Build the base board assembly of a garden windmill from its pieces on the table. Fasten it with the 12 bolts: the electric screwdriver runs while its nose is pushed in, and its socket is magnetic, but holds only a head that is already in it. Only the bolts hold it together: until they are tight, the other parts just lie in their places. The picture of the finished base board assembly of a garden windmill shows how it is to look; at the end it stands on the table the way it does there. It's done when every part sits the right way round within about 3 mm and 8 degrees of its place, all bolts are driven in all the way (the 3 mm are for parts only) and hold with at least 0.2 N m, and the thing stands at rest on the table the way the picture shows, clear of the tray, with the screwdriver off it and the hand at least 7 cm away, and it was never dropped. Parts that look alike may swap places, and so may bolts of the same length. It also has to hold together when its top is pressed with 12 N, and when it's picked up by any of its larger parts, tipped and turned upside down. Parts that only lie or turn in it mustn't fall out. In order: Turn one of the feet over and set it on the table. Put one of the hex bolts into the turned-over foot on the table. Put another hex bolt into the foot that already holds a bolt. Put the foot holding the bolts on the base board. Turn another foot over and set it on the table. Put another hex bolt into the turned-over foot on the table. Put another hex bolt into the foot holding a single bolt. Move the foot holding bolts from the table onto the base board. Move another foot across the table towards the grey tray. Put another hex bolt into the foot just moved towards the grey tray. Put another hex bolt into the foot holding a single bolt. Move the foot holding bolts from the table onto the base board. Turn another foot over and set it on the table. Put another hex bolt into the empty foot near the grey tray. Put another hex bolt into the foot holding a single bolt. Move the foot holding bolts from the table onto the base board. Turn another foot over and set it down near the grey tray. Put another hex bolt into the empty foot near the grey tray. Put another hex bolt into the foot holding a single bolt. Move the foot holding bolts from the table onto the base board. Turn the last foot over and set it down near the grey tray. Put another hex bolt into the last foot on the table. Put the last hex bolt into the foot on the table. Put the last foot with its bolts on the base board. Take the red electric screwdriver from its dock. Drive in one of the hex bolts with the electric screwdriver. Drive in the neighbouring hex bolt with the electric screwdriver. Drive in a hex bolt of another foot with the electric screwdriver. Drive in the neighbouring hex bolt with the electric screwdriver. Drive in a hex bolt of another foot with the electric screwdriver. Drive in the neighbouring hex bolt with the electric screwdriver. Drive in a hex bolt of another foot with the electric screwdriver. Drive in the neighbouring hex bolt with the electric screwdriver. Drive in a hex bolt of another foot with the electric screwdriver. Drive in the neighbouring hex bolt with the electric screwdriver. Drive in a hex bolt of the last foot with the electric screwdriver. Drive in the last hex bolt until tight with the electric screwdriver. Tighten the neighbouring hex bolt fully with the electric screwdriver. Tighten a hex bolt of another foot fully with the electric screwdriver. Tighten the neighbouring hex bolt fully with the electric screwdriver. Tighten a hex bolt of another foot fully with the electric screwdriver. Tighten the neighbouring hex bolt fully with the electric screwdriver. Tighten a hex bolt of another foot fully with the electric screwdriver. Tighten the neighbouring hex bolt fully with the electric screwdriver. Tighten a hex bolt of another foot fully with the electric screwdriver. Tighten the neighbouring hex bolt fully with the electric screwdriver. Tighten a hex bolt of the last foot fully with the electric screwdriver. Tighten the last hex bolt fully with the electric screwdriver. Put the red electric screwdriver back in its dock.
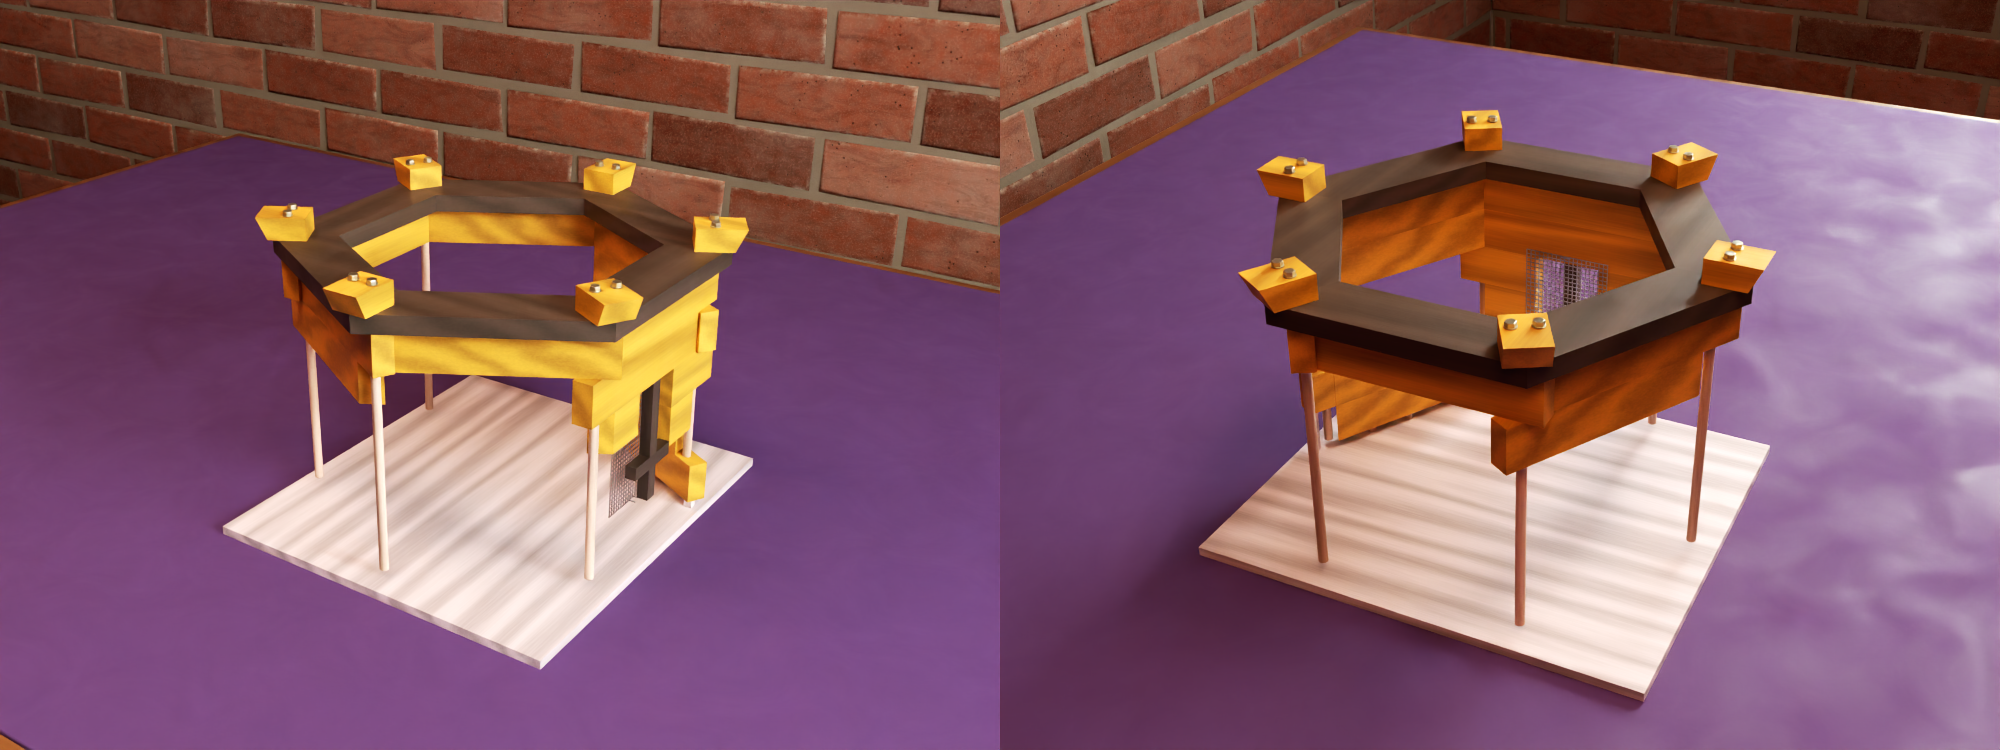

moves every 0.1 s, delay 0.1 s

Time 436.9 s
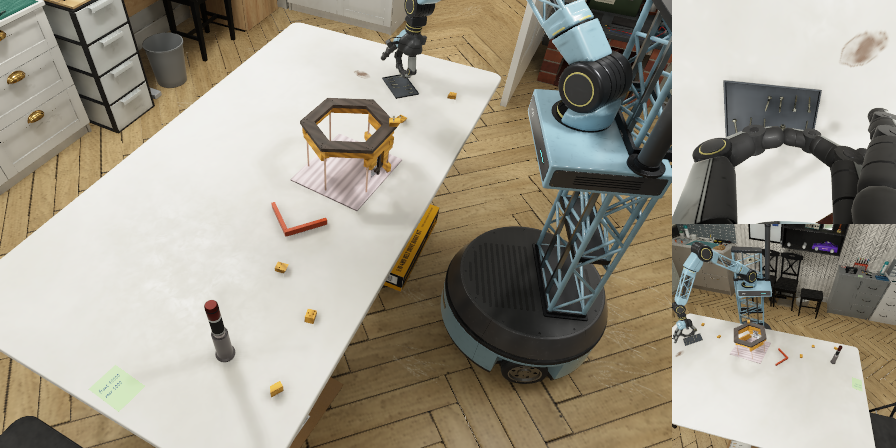C547 R567775706490599503467494594000t500489658i530613667m500506660r470613666e613619640

R499514502503503495500
R499511501502502496500
R500509500501501497500
R500507499
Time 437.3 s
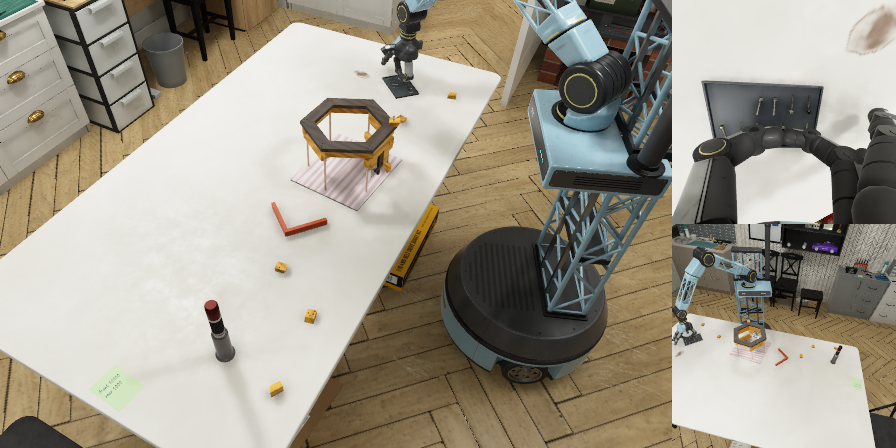C547 R567780708497600506471493595000t500489658i530613667m500506660r470613666e607622638

R500505500
R500503500
R499502500
hold
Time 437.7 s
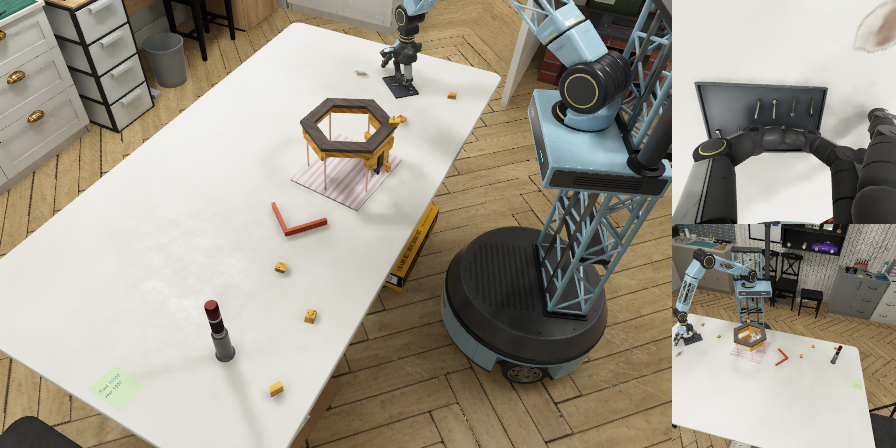C547 R567782708498600506471493595000t500489658i530613667m500506660r470613666e605624638

hold
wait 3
Rm500499499
Rt500499500m500501500
hold
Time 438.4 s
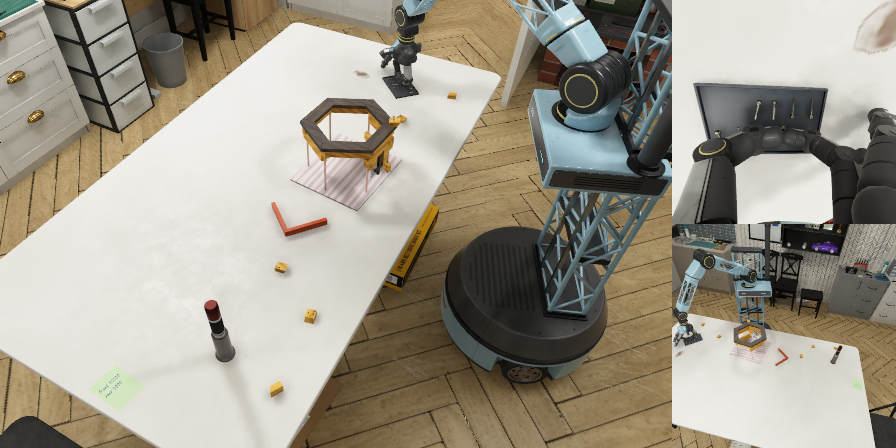C547 R567782707498600506471493595000t500489658i530613667m500507660r470613666e605624638

Rm500501500
Rt500496500i500504497m500504500r500504497
Rt500494500i500508494m500507500r500508494
Rt500495500i500509493m500507500r500509493
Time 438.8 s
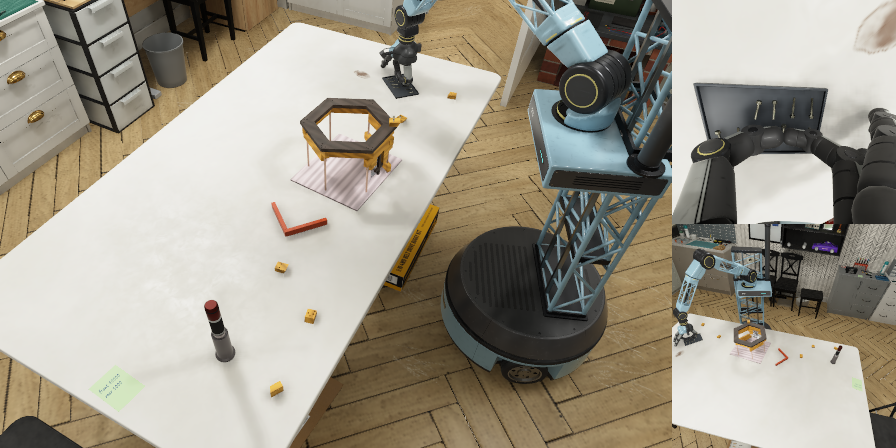C547 R567782707498600506471493595001t500486658i530616664m500510660r470616664e605624638

Ri500508494r500507494
Ri500505496r500505496
Ri500503497
hold
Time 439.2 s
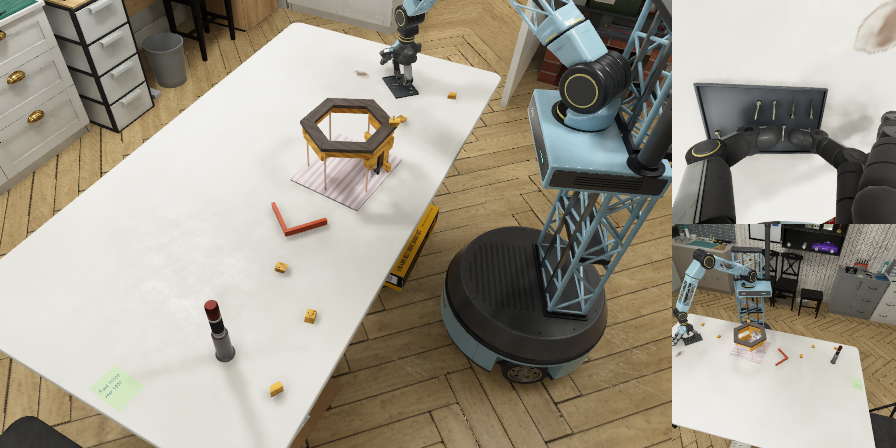C547 R567782707498600506471493595009t500483658i530624658m500515660r470624657e605624638

Ri500501499
Ri500503497
Ri500503497
Ri500504496
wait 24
R501496500
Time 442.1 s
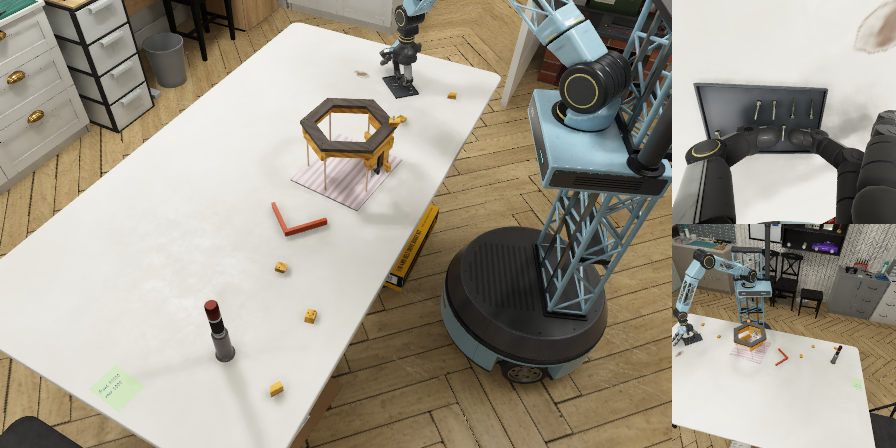C547 R567782707498600506471493595009t500483658i530621660m500515660r470625657e605624638

R501490500
R502484500499500500500
R503481499498500499500
R504483500497500499500
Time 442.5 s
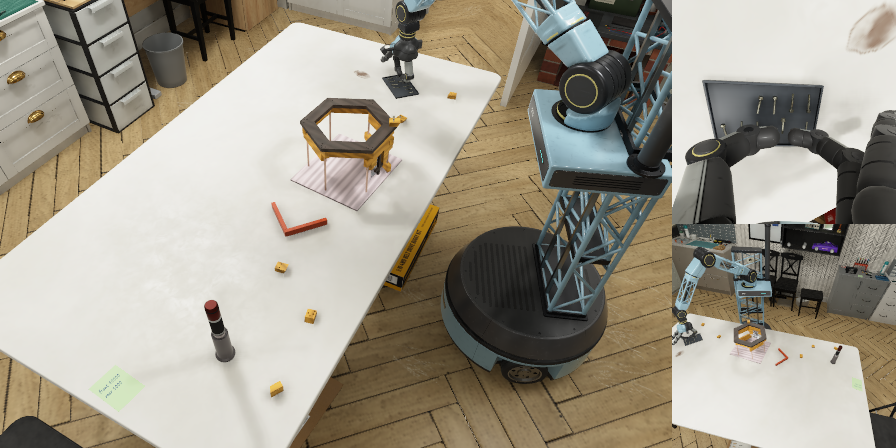C547 R568778707498600506471494595009t500483658i530621660m500515660r470625657e606622637

R502486501
R501491501
hold
hold
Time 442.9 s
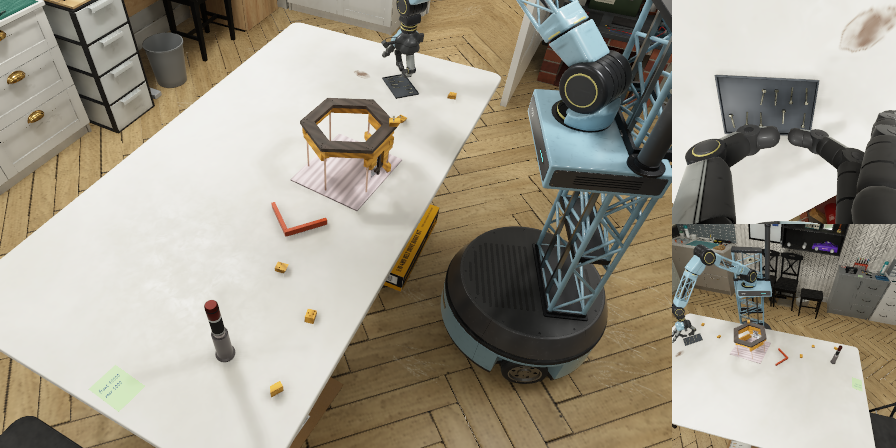C547 R568772708499600504471496596009t500483658i530621660m500515660r470625657e608619636

hold
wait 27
R498504499
R496509499
R494513499501500500500
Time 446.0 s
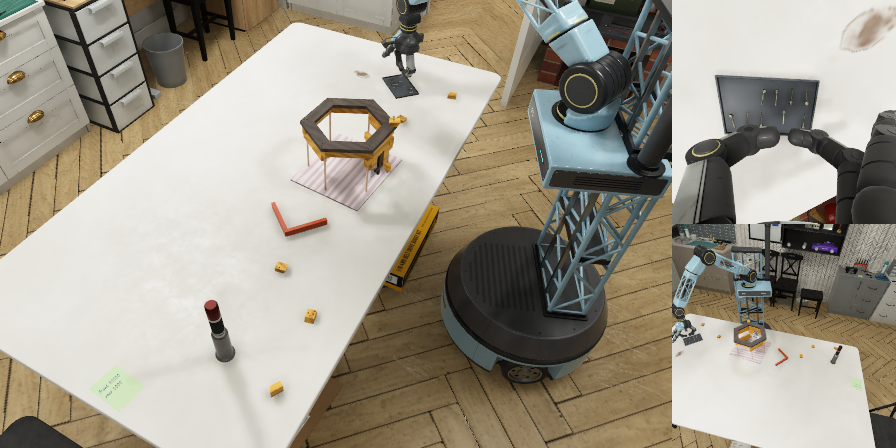C547 R568773707499600504471496596009t500483658i530621660m500515660r470625657e608619636

R493513500502500500500
R494512500502500501500
R497511499
R500508499
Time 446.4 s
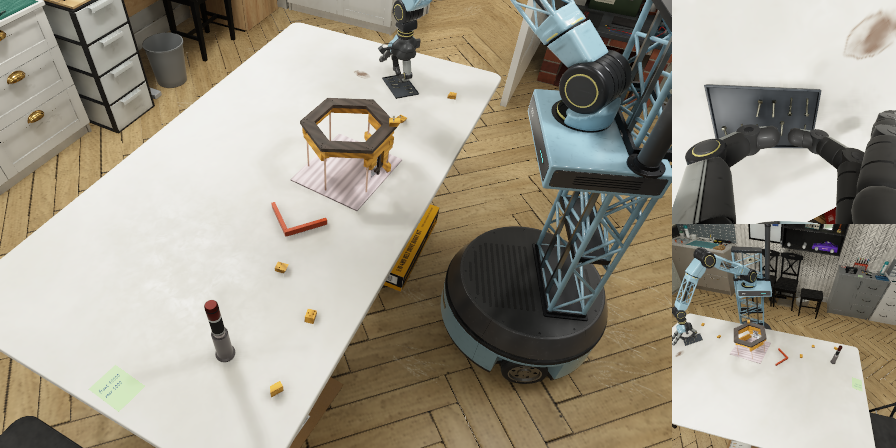C547 R565779707498600505471495596009t500483658i530621660m500515660r470625657e605623637

R500506499501500500500
R500504499
R500504499
R500503500
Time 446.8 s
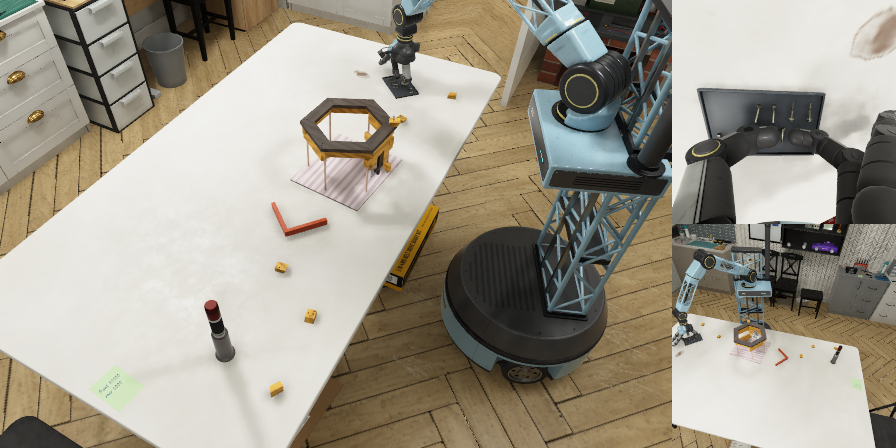C547 R565782707498600506471494595009t500483658i530621660m500515660r470625657e604624637

hold
R500501500
hold
hold
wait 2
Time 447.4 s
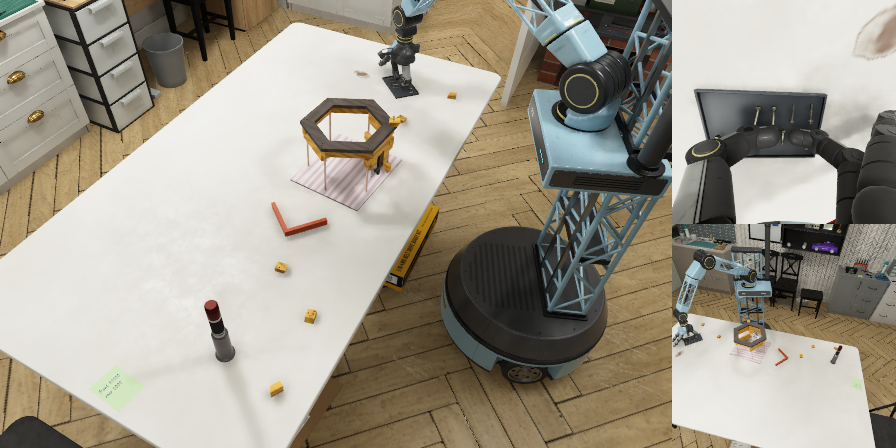C547 R565783707498600506471494595009t500483658i530621660m500515660r470625657e604625638

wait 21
R499499499
hold
R500500500
hold
hold
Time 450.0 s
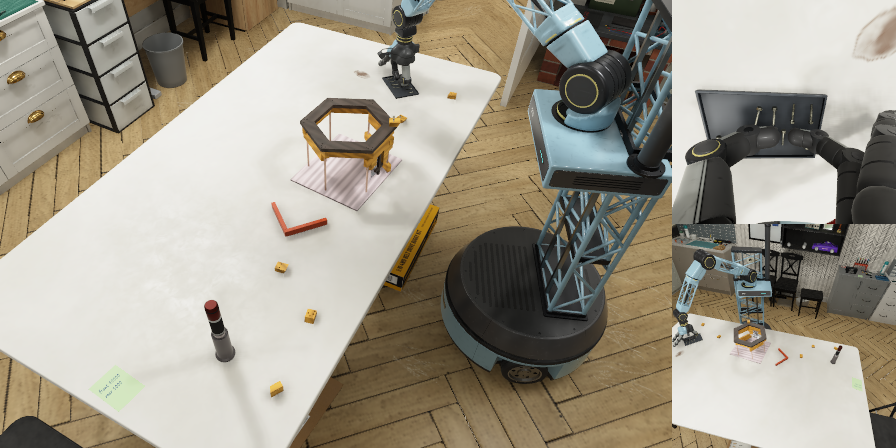C547 R565783707498600506471494595009t500483658i530621660m500515660r470625657e603625637

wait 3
Rt500501500i500503497
Rt500504500m500496500
Rt500505500m500495500
Rt500505500
Rt500504500m500495500
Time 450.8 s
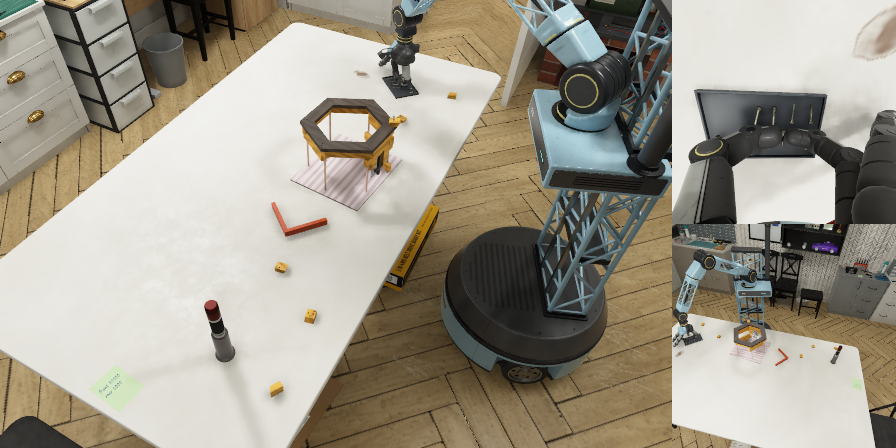C547 R565783707498600506471494595002t500486658i530620661m500511660r470625657e603625638

Rt500504500m500496500
Rt500500499m500499499
Rt500501498i500502499m500497497r500497502
Ri500499500r500495504
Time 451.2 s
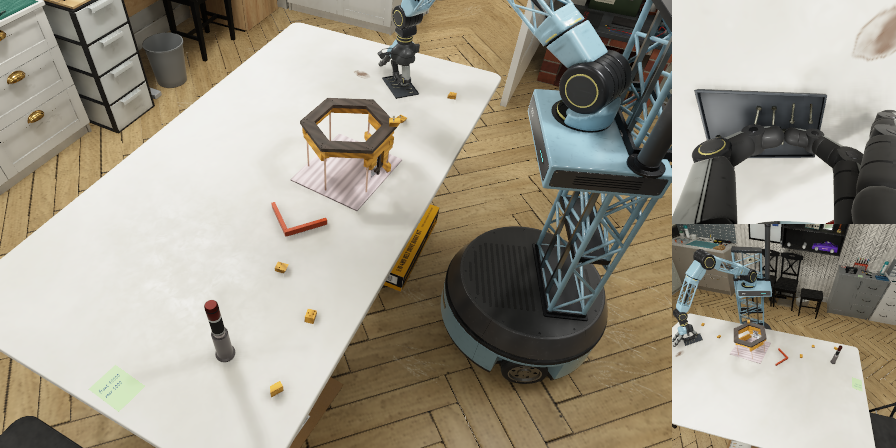C547 R565783707498600506471494595000t500487658i530620661m500510660r470624658e603625638

Rt500502499i500498502m500496499r500495504
Ri500495504r500492506
Ri500493505r500492506
Ri500496503r500493505
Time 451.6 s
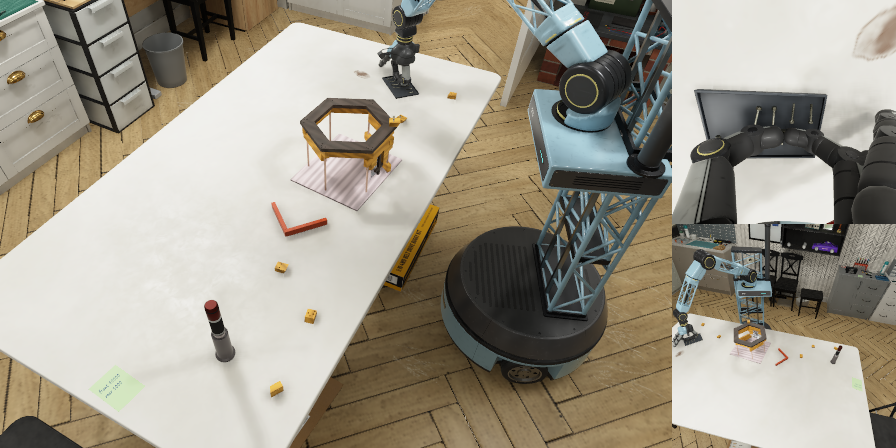C547 R565783707498600506471494595000t500487658i530616664m500510660r470615664e603625638

Ri500497502r500496503
Ri500497502r500497502
Rm500497498
R500498500t500504498i500496502m500495497r500498501
R500495500i500494503r500495503
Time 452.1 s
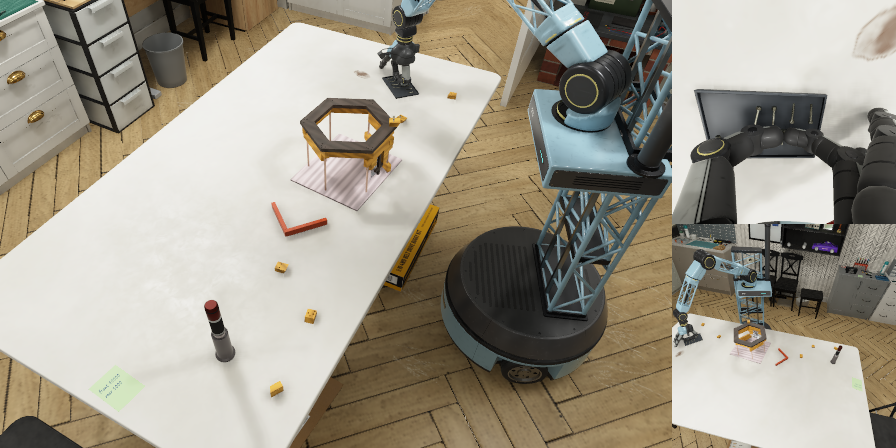C547 R565783707498600506471494595000t500487658i530611667m500509660r470611668e604625638

R500492500i500493504r500493504
R500489499i500494504r500493504
R500489499i500495503r500495503
R500493499i500496502r500496502
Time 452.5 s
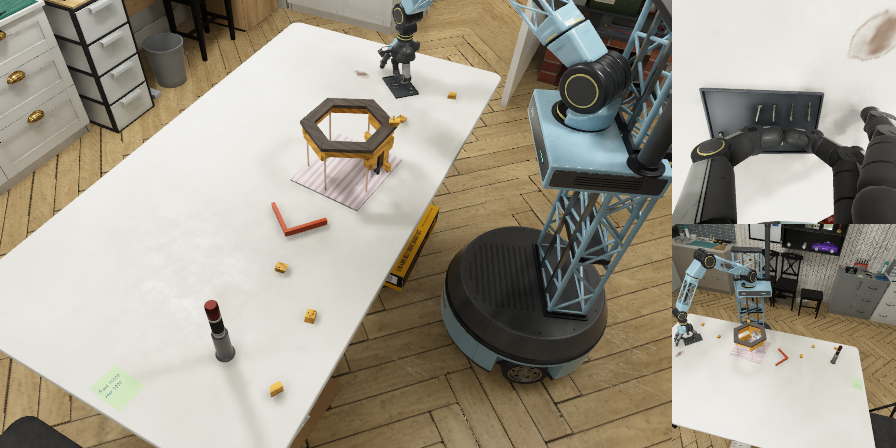C547 R565780707498600506471494595000t500487658i530605671m500510660r470604671e604623637

R500498500
Ri500498501r500498501
hold
hold
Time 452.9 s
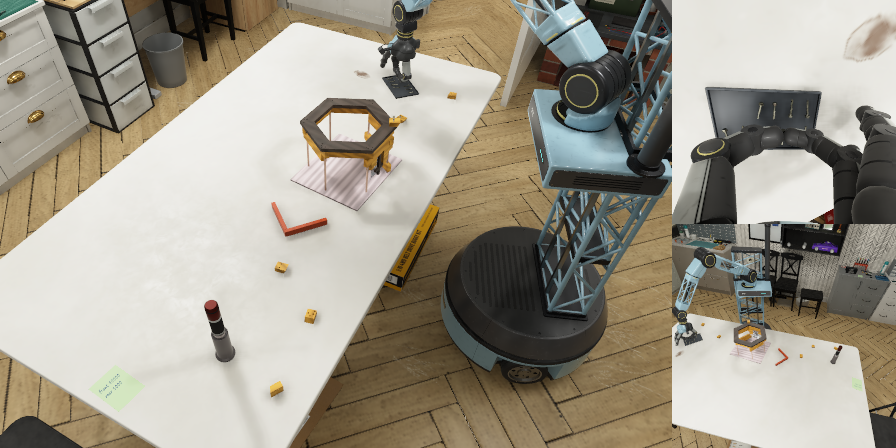C547 R565778707498600506471494595000t500487658i530601673m500510660r470601673e604622636

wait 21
R500495500
R500488500501499500500
R499478498501496500500
R496468496500493500500
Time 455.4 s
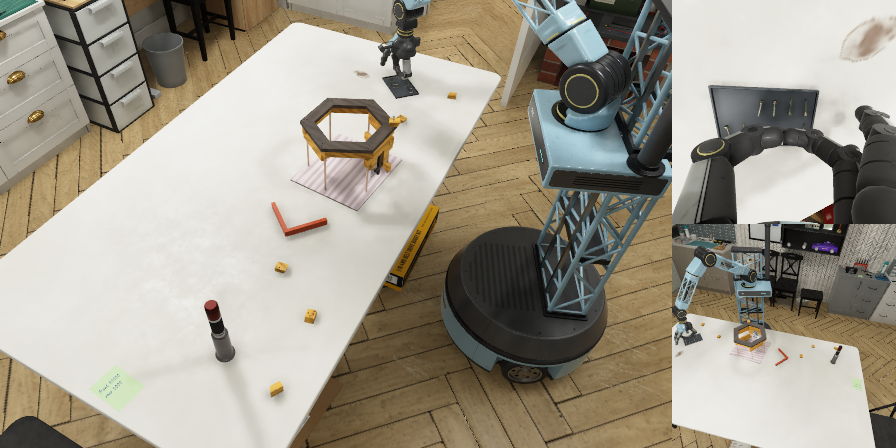C547 R565775707498600507470493595000t500487658i530600673m500510660r470600673e605621635

R487468488499489500500
R475476477499485500500
R472488471499484502500
R479497473497486504500
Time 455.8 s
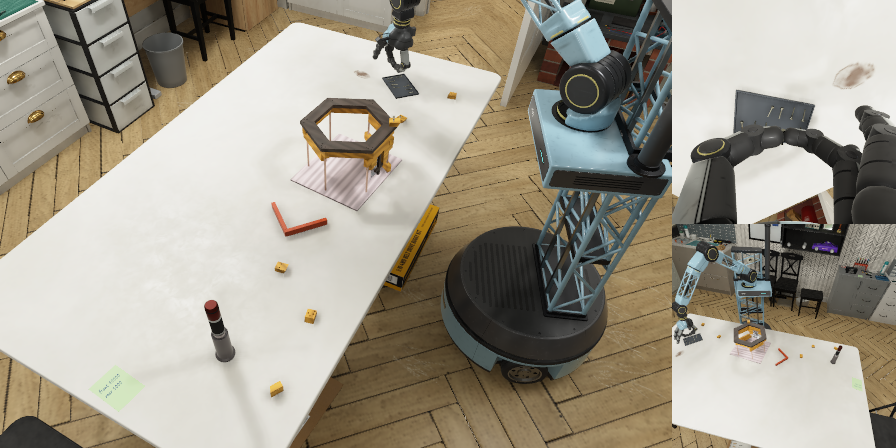C547 R558763700496600506453493588000t500487658i530600673m500510660r470600673e607613630

R490503478495489507500
R494505482494492508500
R497503484494493508500
R499503485494493508500
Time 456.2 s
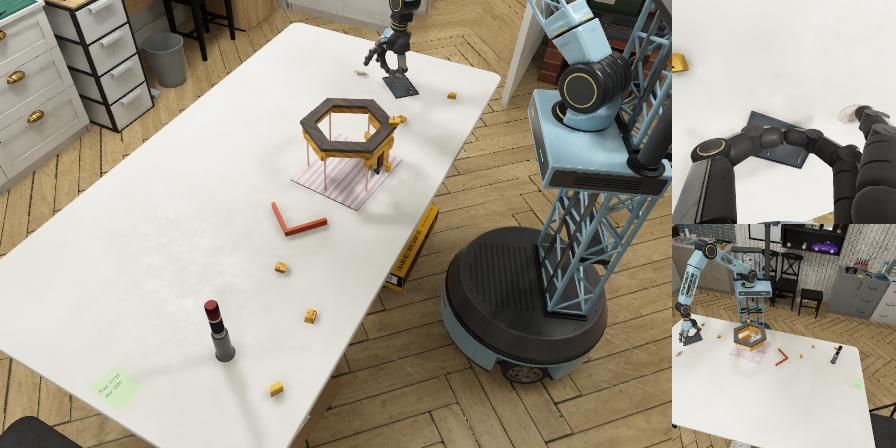C547 R553764691487599499441493580000t500487658i530600673m500510660r470600673e612611632

R500502486493494509500
R501502487492495509500
R502502487492495509500
R502503487493495508500
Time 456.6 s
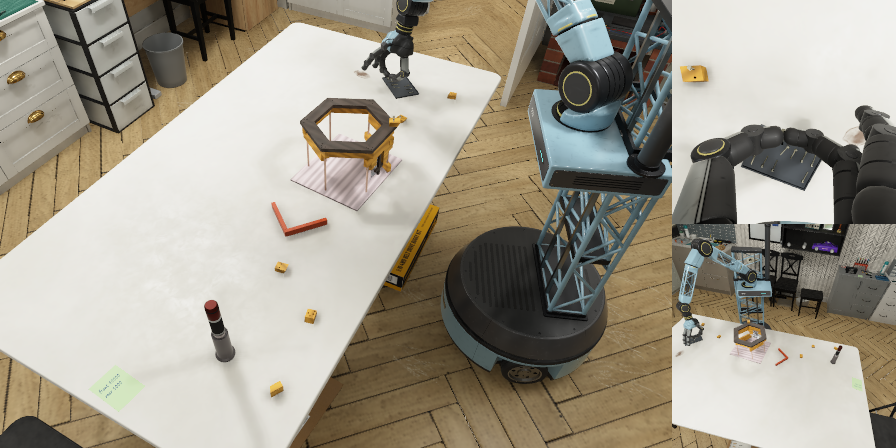C547 R552765685476596488435493575000t500487658i530600673m500510660r470600673e623611639

R503503488492495508500
R503503487491495508500
R504503488491495509500
R504503488491496509500e533517525
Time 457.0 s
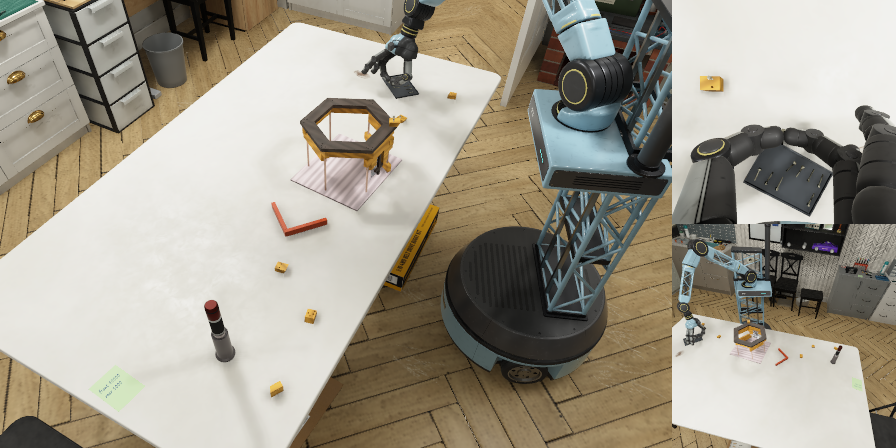C547 R553766678466591475429493570000t500487658i530600673m500510660r470600673e637616650

R505503488491496509500
R505502487490496509500
R505502486490496509500
R505502487489496509500
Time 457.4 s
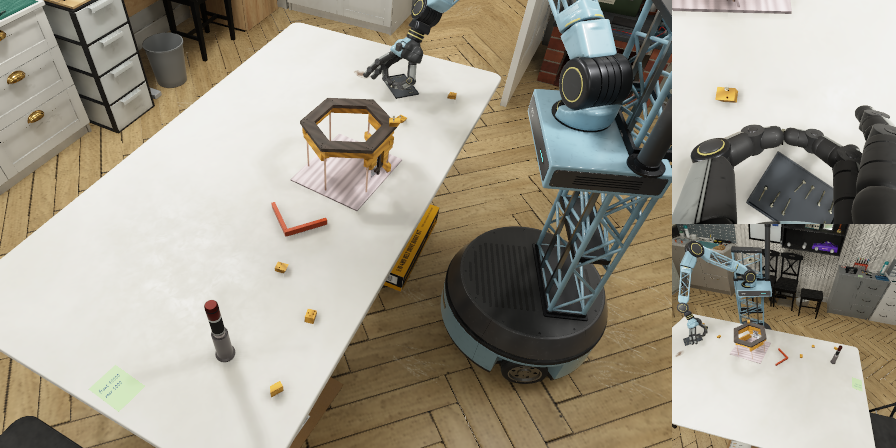C547 R554767673458583463426492567000t500487658i530600673m500510660r470600673e647621657

R506503487489496509500
R506503487489496509500
R507503485488497510500
R507503484487498510500
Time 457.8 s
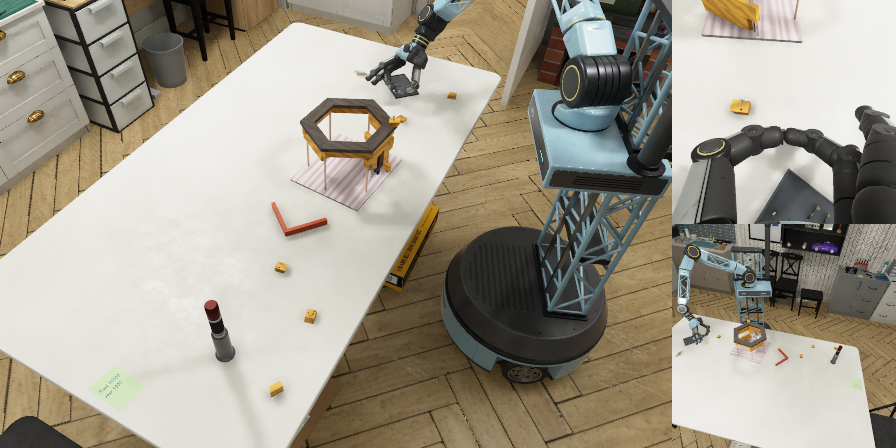C547 R556767667451571449423492563000t500487658i530600673m500510660r470600673e657631665

R507504483486499510500
R506504481486499511500
R508506479486499512500
R509506476485499512500
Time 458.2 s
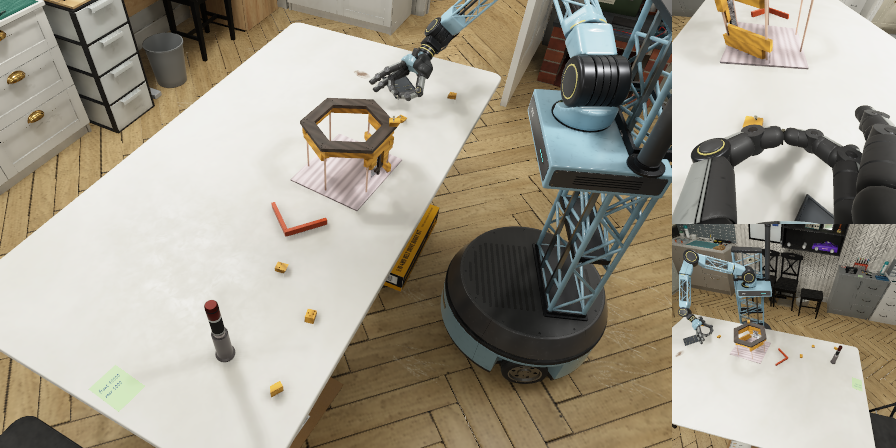C547 R559768659443552437423492563000t500487658i530600673m500510660r470600673e669645672

R510508472484499512500
R510510469484498512500
R509512473488499510500
R506512482493500505500
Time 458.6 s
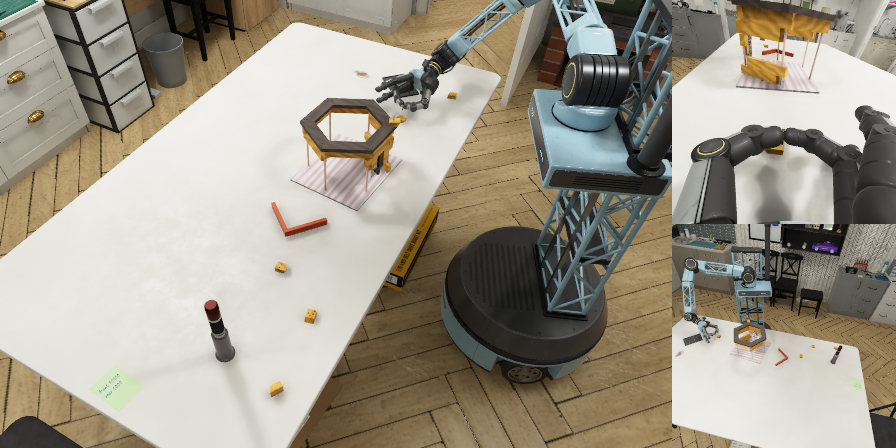C547 R562771647437527427423492563000t500487658i530600673m500510660r470600673e681665677

R504509491498500502500
R501505497
hold
R500500500
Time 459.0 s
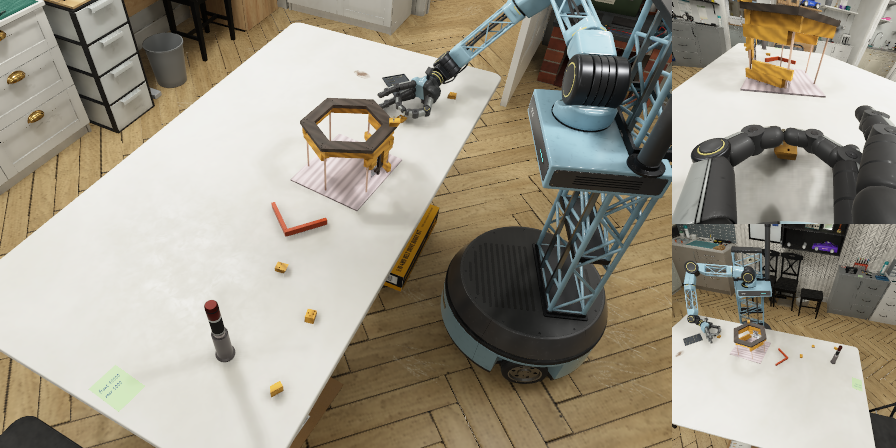C547 R564774644436522426423492564000t500487658i530600673m500510660r470600673e684673678

hold
hold
hold
hold
hold
hold
hold
hold
hold
Rm500494497
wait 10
R500500501
R499500503
R498500505
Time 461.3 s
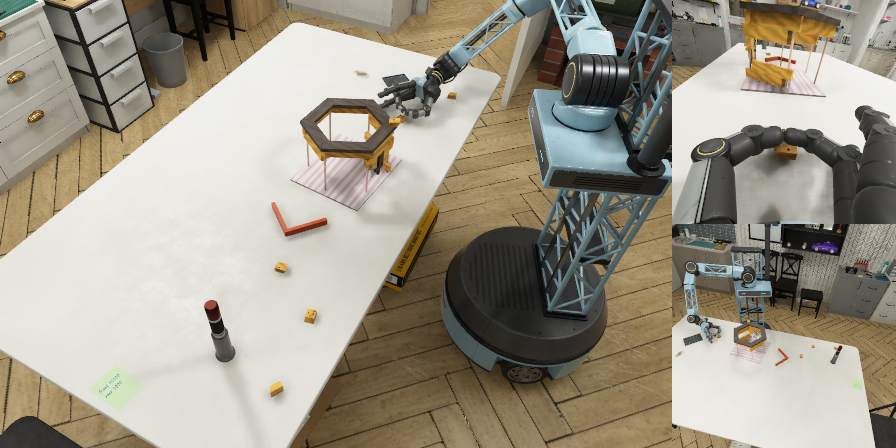C547 R564774644436523426423492564000t500487658i530600673m500509660r470600673e684673678

R498500506
R499501505
R499502503
R499502501
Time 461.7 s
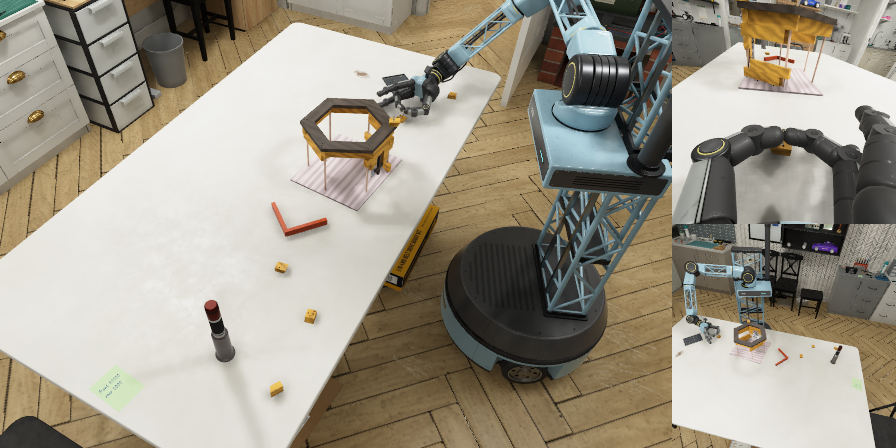C547 R563775646437523426423492563000t500487658i530600673m500509660r470600673e683674678

hold
hold
R500500500
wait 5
R499500499
hold
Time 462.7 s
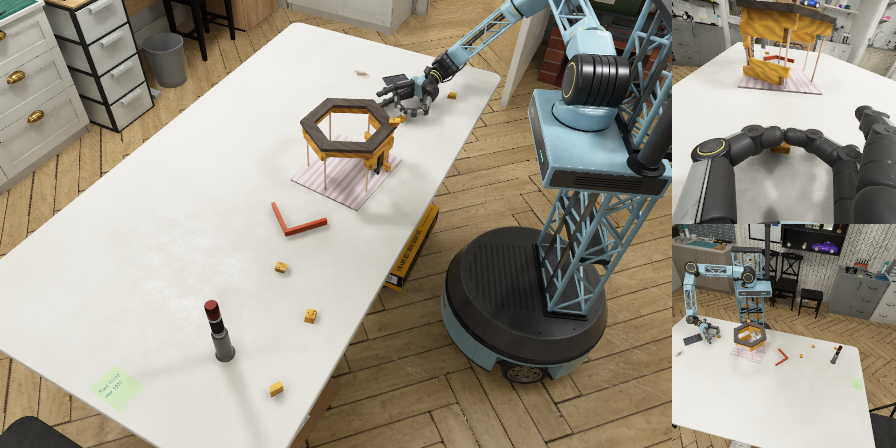C547 R563775647436523426423492564000t500487658i530600673m500509660r470600673e683674678

hold
hold
R500501499
hold
hold
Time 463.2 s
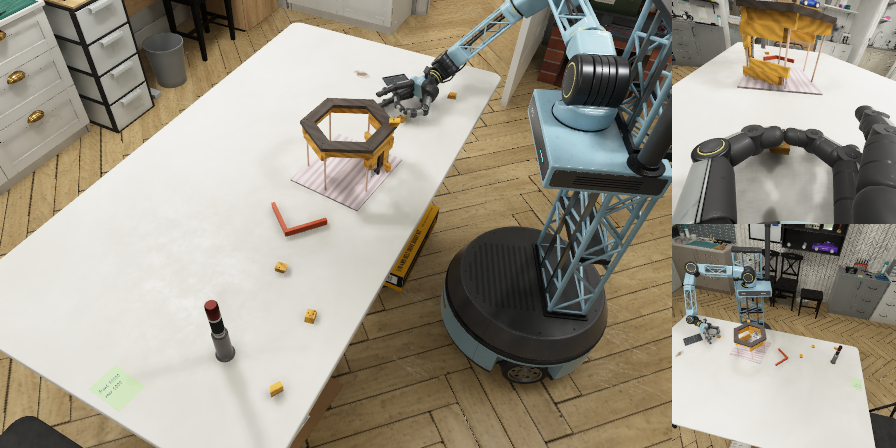C547 R562775646436523426423492564000t500487658i530600673m500509660r470600673e682674678

R499500500
hold
hold
hold
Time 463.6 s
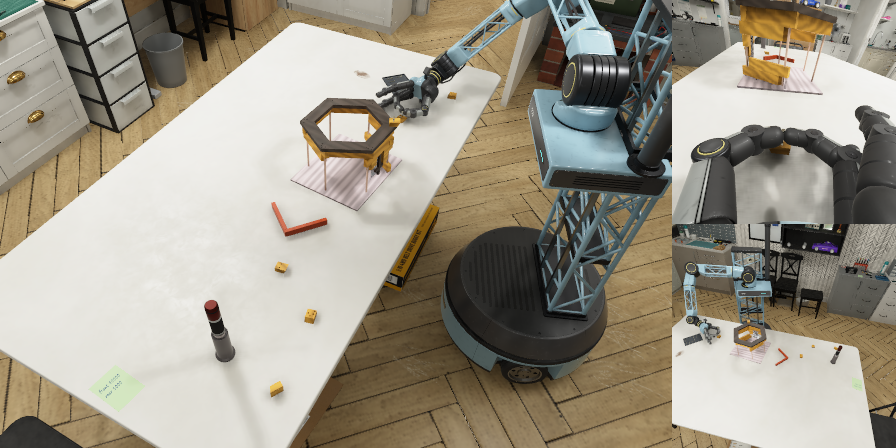C547 R562776646437523426423492564000t500487658i530600673m500509660r470600673e682675678

hold
R500501500
R499501499
hold
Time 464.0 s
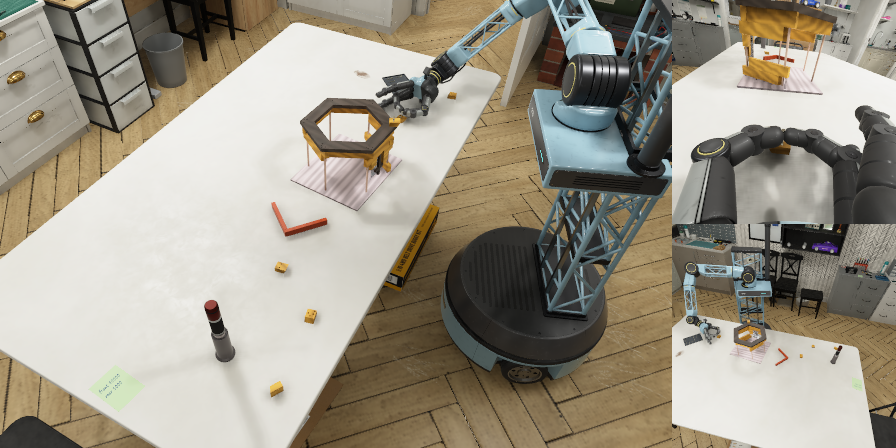C547 R562776646436523426423492564000t500487658i530600673m500509660r470600673e682675678

hold
hold
hold
R501501499m500494496
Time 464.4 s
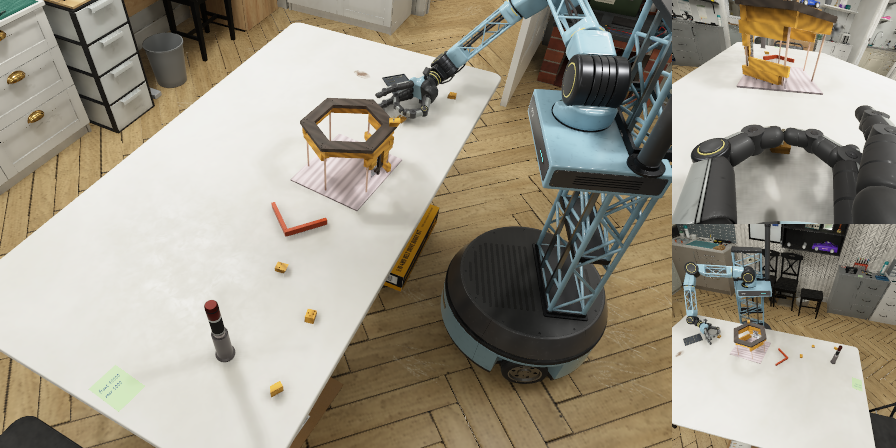C547 R562776646436523426423492564000t500487658i530600673m500509660r470600673e682675678

R501501500
R501500501
R499499501
hold
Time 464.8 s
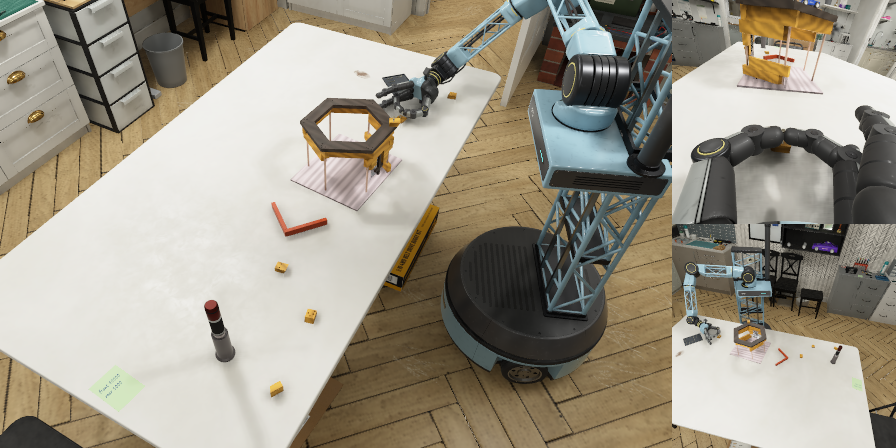C547 R562776646436523426423492564000t500487658i530600673m500509660r470600673e682675678

R499500499
R500500499
hold
R501500500
